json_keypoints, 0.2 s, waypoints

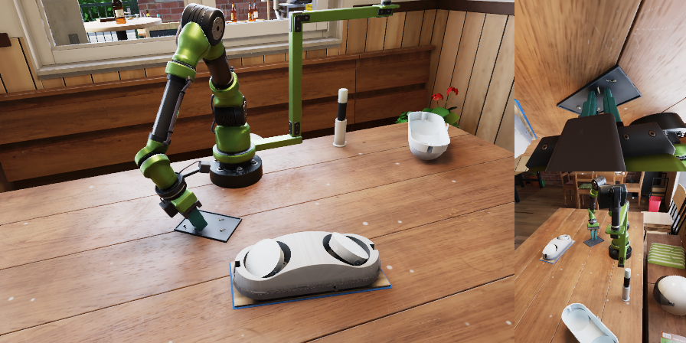R 233 -157 19, -13 35 -93, -93 -37 -1, 15. Camera 967 -203 556, -84 24 -49, 30 95 -5
{"arm": {"points": [248.7, -199.3, 130.6, 249.1, -150.5, 19.6, 216.2, -163.7, 19.3]}}

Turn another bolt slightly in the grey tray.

{"arm": {"points": [249.4, -200.1, 130.6, 248.9, -151.6, 19.6, 217.8, -164.0, 19.3]}}
